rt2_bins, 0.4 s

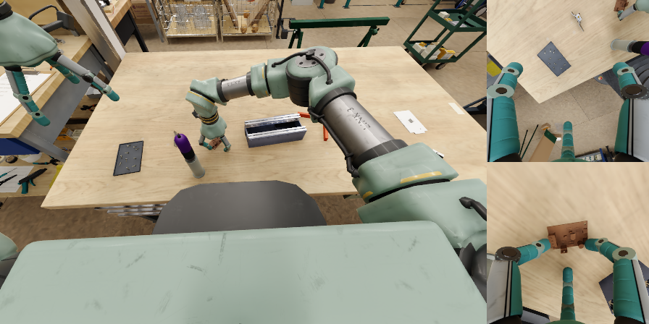R 484 79 19, 2 -7 -100, 28 -96 7, 59, tips 0 -38 146, 33 19 147, -31 18 146. L 430 373 305, 0 0 -100, 0 -100 0, 142, tips 0 82 147, 71 -41 147, -71 -41 147. Base. Camera 92 0 562, 49 -3 -87, -5 -100 0

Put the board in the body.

0 128 128 129 128 128 128 177 128 128 128 127 127 128 128 128 128 128 128 128 128 128 128 0 128 128 128 128 128 128 128 128 128 128 128 128
